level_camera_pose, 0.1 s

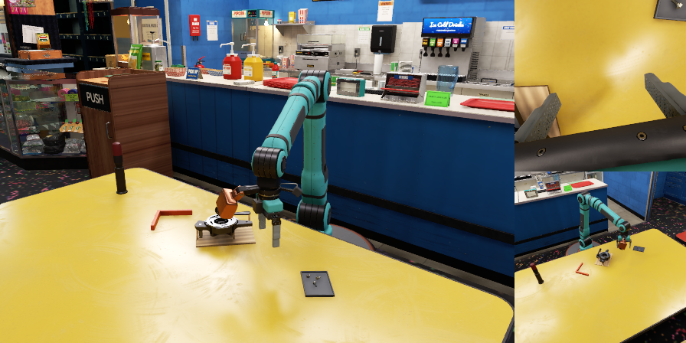R 34 574 1095, 1 100 0, 31 0 -95, 110. Base. Camera 1424, 0 33 95, 100 0 0
R509644524501600500531500405110 B500500500

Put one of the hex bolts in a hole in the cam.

R517645516501600500570499428110
